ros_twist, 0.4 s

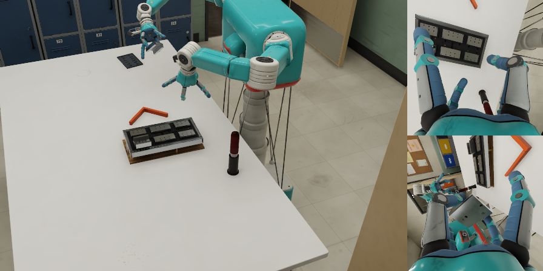R 458 -178 271, 0 90 -43, -80 -26 -54, 46, tips 0 -30 123, 75 0 122, 0 30 123, -84 0 118. L 405 237 277, 0 -34 -94, -47 -83 30, 53, tips 0 36 122, 89 0 115, 0 -31 121, -91 0 112. Base. Camera 759 1718 1233, -22 -76 -61, -96 27 1

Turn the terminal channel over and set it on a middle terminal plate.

right_twist: {linear: {x: 0.056, y: 0.181, z: 0.090}, angular: {x: 0.45, y: -0.92, z: 0.31}}
right_gripper: {position: 0.032}
right_thumb: {thumb_x: 0.000, thumb_y: 0.000, thumb_z: 0.000}
right_index: {index_x: 0.000, index_y: 0.000, index_z: 0.000}
right_middle: {middle_x: 0.000, middle_y: 0.000, middle_z: 0.000}
right_ring: {ring_x: 0.000, ring_y: 0.000, ring_z: 0.000}
left_twist: {linear: {x: 0.074, y: -0.141, z: 0.074}, angular: {x: -1.07, y: 0.26, z: 0.35}}
left_gripper: {position: 0.078}
left_thumb: {thumb_x: 0.000, thumb_y: 0.011, thumb_z: 0.002}
left_index: {index_x: 0.013, index_y: 0.000, index_z: -0.012}
left_middle: {middle_x: 0.000, middle_y: -0.020, middle_z: 0.003}
left_ring: {ring_x: -0.007, ring_y: 0.000, ring_z: -0.007}
cmd_vel: {linear: {x: 0.000, y: 0.000}, angular: {z: 0.000}}
